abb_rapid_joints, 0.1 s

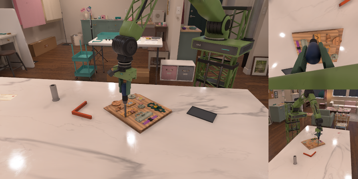R joints 2 58 88 1 32 -12, 970 -30 170, 3 1 -100, 17 -99 0, 34. Torso joints 816. Base. Camera 1478 572 593, -62 -64 -45, -72 69 0
MoveAbsJ [1.9,57.6,88.3,0.8,32.4,-12.4], vmax, fine, tool0;
g_MoveTo 33.9;
Set_torso [815.7];
Set_base [0.0,0.0,0.0];

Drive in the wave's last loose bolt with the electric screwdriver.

MoveAbsJ [1.9,57.8,88.4,0.8,31.9,-12.4], vmax, fine, tool0;
g_MoveTo 23.7;
